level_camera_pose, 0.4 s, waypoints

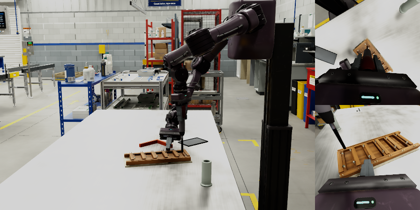R 49 535 1636, -16 51 -84, -98 -1 18, 0. L 115 360 1554, 7 100 -4, -57 0 -82, 34. Base. Camera 1336, 0 19 98, 100 1 0
R512634659484551416402499518000 L529590638507600496443500418034 B500500500

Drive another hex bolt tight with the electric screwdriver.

R513635659485553416402499518000 L525590638506600496443500418000
